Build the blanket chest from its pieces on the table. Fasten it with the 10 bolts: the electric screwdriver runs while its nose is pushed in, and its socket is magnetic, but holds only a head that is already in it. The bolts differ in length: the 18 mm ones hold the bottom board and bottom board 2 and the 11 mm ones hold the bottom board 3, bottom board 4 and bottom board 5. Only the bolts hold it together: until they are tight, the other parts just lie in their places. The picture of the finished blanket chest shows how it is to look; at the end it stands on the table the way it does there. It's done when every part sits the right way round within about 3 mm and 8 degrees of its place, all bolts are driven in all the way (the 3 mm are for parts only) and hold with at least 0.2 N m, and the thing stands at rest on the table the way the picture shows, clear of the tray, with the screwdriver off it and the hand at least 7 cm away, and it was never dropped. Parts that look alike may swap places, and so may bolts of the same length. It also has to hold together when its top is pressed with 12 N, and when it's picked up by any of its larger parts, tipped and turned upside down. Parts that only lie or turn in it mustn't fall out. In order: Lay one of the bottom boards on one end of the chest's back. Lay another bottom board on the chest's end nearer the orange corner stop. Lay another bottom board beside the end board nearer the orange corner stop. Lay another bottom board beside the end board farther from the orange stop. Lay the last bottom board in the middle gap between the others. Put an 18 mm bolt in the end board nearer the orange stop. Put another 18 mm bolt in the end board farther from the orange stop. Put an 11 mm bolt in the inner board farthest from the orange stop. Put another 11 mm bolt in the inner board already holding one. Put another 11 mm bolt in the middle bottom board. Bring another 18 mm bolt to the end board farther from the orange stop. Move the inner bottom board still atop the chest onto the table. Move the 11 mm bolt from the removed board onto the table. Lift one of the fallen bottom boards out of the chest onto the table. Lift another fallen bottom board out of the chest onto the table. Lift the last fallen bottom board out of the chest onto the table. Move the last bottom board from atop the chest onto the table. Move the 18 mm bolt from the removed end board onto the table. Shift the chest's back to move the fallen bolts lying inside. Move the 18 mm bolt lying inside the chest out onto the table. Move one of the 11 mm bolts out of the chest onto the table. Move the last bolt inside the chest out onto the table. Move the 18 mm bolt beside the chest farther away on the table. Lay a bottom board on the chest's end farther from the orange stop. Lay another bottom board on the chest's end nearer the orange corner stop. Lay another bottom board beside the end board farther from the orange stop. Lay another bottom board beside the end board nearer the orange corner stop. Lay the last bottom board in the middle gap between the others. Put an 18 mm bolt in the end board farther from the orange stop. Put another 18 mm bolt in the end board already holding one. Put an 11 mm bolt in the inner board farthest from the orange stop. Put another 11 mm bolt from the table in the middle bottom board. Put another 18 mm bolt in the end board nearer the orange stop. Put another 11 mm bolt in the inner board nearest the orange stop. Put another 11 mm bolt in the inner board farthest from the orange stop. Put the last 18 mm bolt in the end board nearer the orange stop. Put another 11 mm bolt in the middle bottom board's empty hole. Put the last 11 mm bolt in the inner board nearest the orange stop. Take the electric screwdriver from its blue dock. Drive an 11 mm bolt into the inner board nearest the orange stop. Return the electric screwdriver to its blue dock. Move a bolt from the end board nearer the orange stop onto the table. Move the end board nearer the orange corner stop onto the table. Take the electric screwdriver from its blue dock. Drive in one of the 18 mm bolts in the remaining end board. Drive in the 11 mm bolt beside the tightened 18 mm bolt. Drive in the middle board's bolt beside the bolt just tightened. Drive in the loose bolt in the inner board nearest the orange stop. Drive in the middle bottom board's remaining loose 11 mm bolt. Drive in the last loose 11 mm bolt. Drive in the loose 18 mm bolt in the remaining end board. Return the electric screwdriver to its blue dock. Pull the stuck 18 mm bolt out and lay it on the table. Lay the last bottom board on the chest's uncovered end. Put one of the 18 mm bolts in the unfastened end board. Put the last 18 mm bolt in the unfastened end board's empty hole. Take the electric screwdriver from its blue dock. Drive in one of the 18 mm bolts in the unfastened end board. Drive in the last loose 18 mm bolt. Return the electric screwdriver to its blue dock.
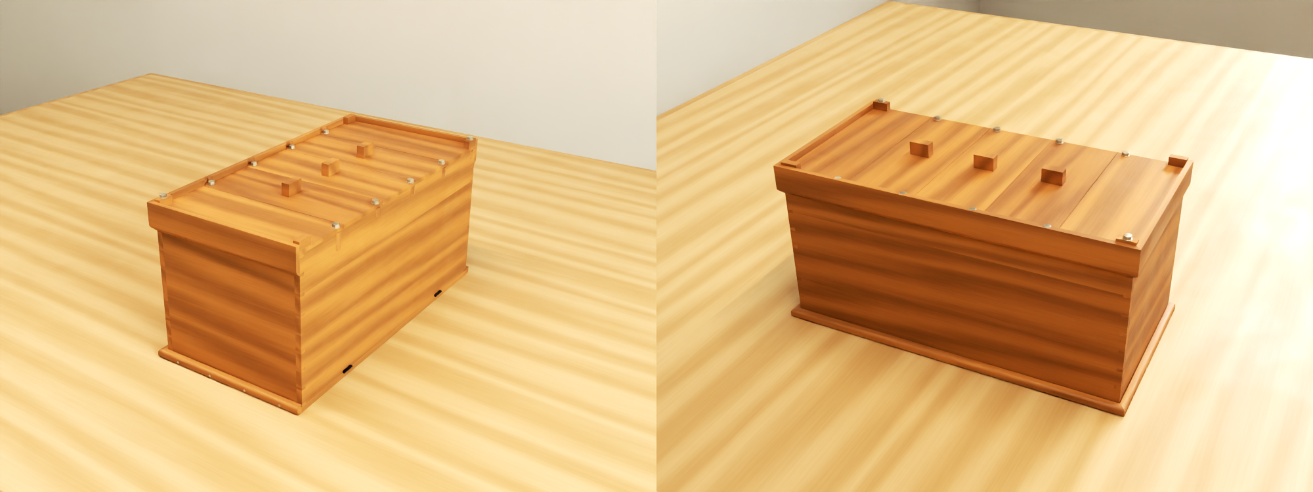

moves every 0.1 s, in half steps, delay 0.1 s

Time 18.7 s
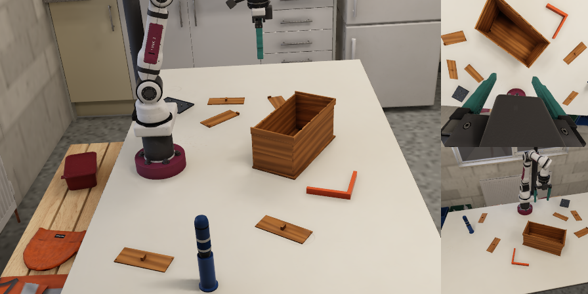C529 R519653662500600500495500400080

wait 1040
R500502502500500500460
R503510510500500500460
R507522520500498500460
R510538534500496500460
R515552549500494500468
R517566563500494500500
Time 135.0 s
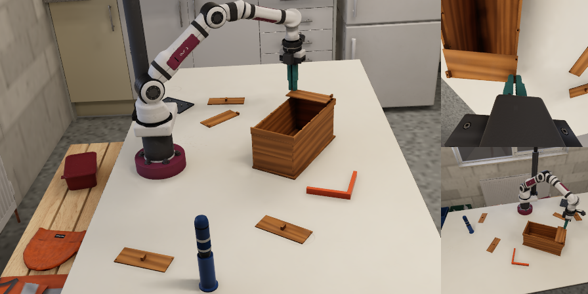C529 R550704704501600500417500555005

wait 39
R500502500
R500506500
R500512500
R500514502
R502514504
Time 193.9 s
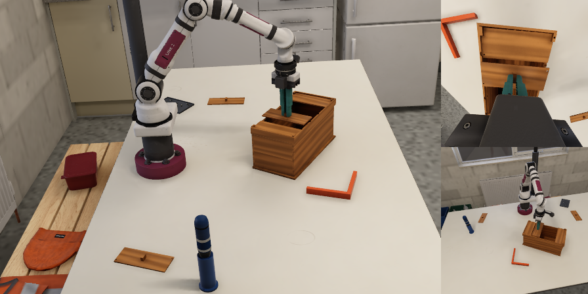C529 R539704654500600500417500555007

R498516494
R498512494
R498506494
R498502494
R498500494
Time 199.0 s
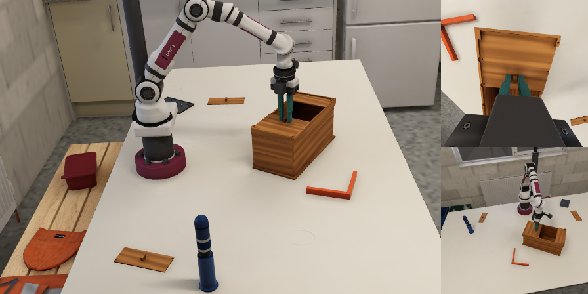C529 R538707652500600500416500555012

hold
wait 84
R500496498
R500492498
R500482500
R498470504500500500512
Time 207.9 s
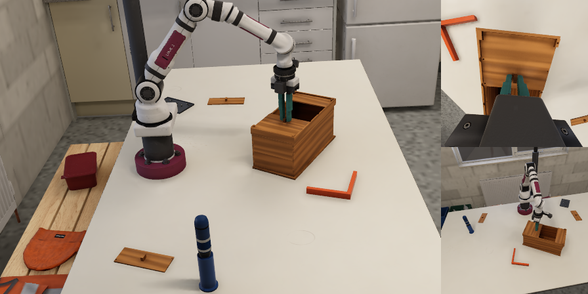C529 R538706652500600500417500555012

R493460518500496500500
R486456535500494502500
R479464557500492502500
R472474576500490500500
R465486588500488500500
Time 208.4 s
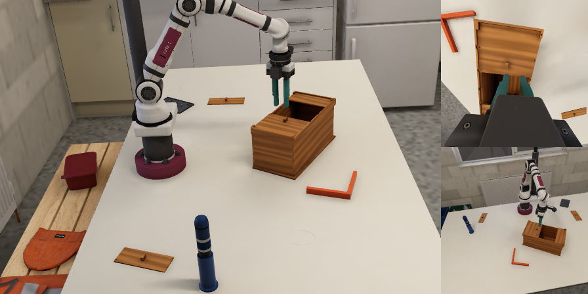C529 R535697661500600500414500551024

R459494594500488502500
R455506599502488502500
R455514601502488500500
R458522602502490500500
R464528604502492502500
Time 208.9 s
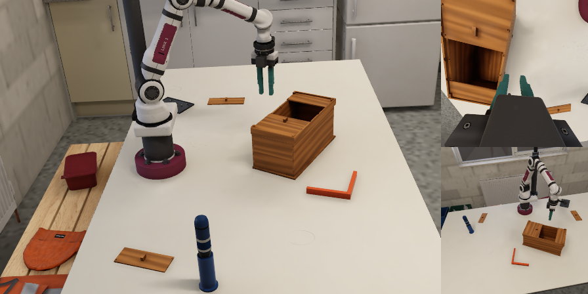C529 R524697686501600499409501542024

R466534604502492502500
R466540602504492502500
R463540598504492500500
R461538598502492500500
R459538598502492502500
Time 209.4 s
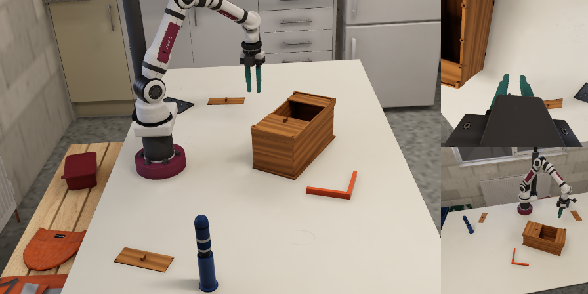C529 R514706712500600499406501535024

R459542600504492502500
R461544598504490500500
R461544594504490500500
R463542594502492500500
R465542596502492500500
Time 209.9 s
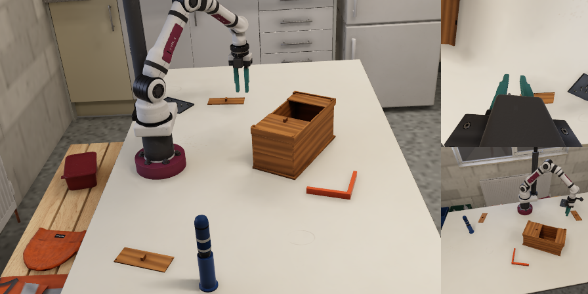C529 R504717737500600499404500527024

R465544598504490500500
R463548600504490500500
R461548598504490500500
R461548594504490502500
R465542588504488502500
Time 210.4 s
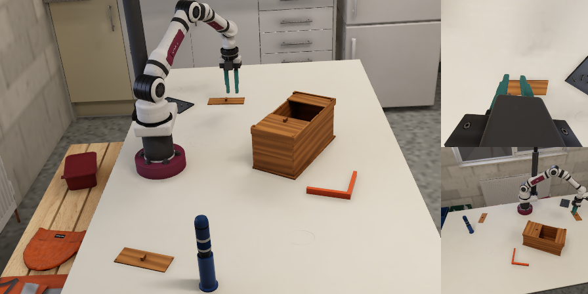C529 R494728761500600499402501519024

R470536580502488500500
R477528561502490500500
R486520541504494500500
R493512522
hold
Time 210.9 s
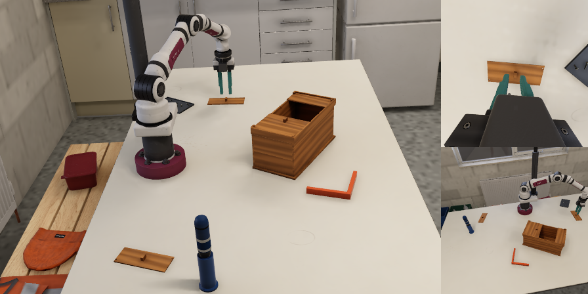C529 R488735777500600499401500511024

hold
hold
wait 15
R500500500500500500496
R500504500
R498508500
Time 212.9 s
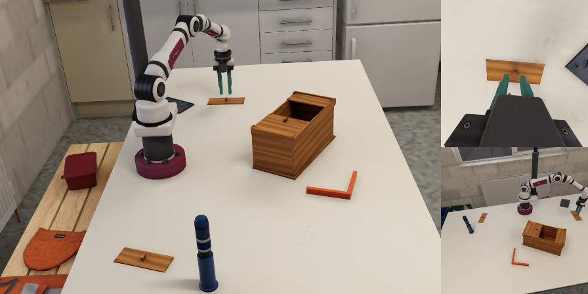C529 R488736778500600500401500511024

R498516502
R498522502
R500526500
R500526498
R500520498
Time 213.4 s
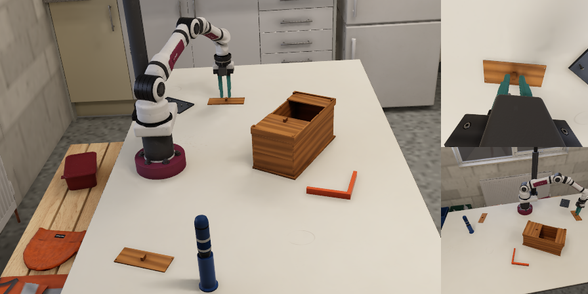C529 R488740778500600500401500511020

R500512500
hold
hold
R500500500500500500480
hold
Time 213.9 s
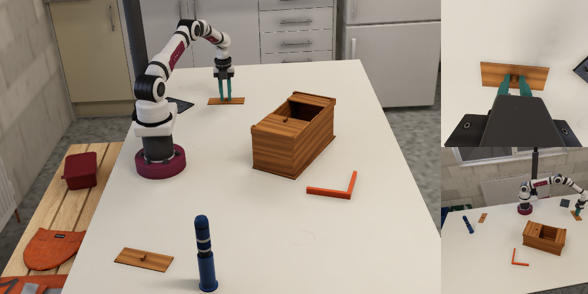C529 R488743778500600500401500511020

hold
hold
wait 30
R500496500
R502490498
R502478496
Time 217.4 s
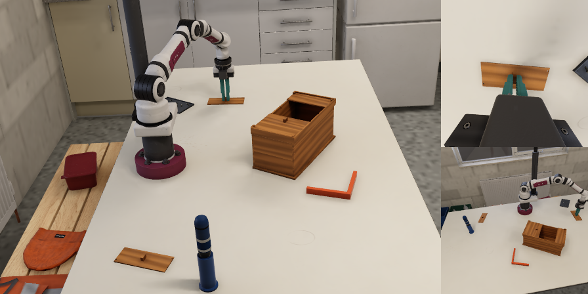C529 R488743778500600500401500511007

R505460488500502500500
R513442477500504500500
R524428463498508500500
R531424450498510500500
R537426440498510500500
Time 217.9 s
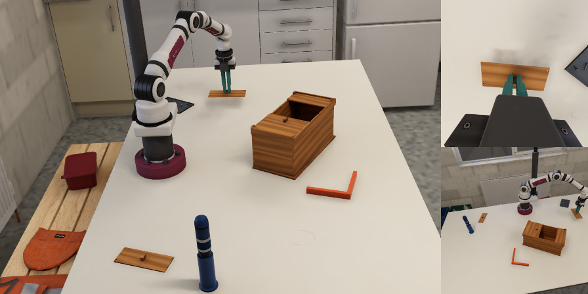C529 R490732773500600501401500514007

R540432434498510500500
R548438425496510500500
R552442421496510500500
R556444417498510500500
R557448415498510500500
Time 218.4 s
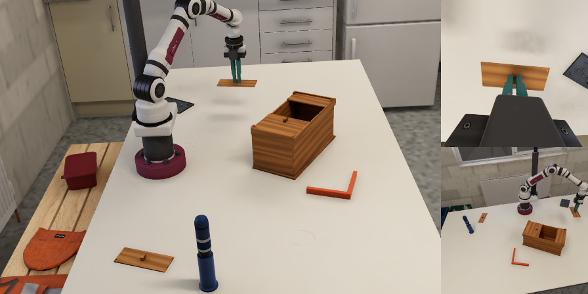C529 R502714756500600501403500523007

R555450415498510500500
R553452415496510500500
R555456415496510500500
R557464413498510500500
R559470413498510500500
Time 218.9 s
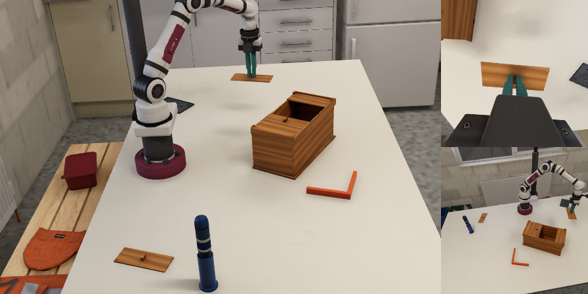C529 R518700732500600501405500532007

R559474411498510500500
R559478409498510500500
R559480405498510500500
R559486405498510498500
R557492405498510498500
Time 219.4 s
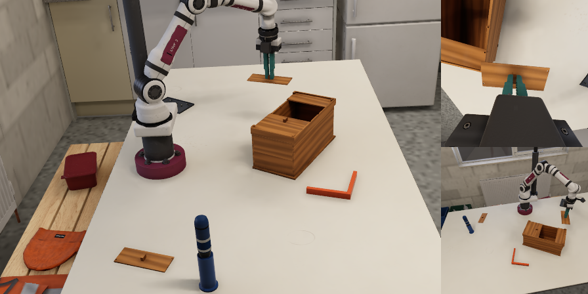C529 R531695711499600501408499540007

R559496405498510500500
R559504407498512500500
R557518411498514498500
R552530419498514498500
R542536434498512498500
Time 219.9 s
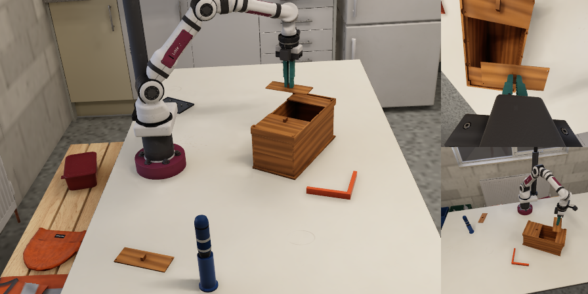C529 R546695687499600501413499549007

R529536450498508498500
R516530469498506498500
R509520485
R504510496500502500500
hold
